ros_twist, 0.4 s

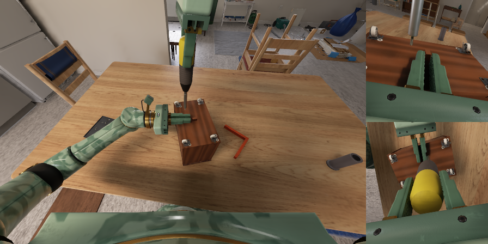R 465 -7 411, -2 9 -100, 99 13 -1, 37. L 440 -16 194, 5 -100 -3, -100 -5 0, 9. Base. Head 0 54. Camera 155 0 563, 59 0 -81, 0 -100 0

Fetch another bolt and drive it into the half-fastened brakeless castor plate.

right_twist: {linear: {x: 0.128, y: 0.084, z: -0.019}, angular: {x: 0.00, y: 0.00, z: 0.00}}
right_gripper: {position: 0.000}
left_twist: {linear: {x: 0.000, y: 0.000, z: 0.000}, angular: {x: 0.00, y: 0.00, z: 0.00}}
left_gripper: {position: 0.010}
cmd_vel: {linear: {x: 0.000, y: 0.000}, angular: {z: 0.000}}
head: {pan: 0.00, tilt: 0.00}
